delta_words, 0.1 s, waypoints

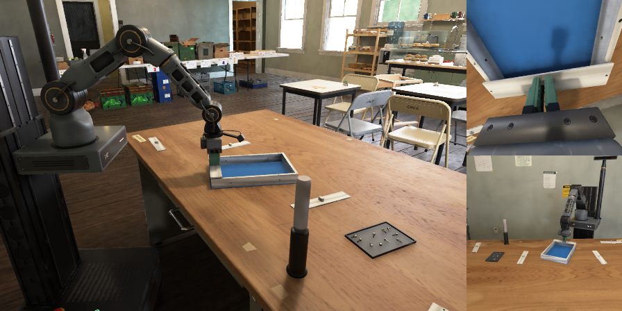R -78 454 1052, 0 100 0, 11 0 -99, 7. Base. Camera 514, -1 38 93, 100 2 0

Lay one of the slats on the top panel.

R right 2 down 2 tipaway 0 close 7
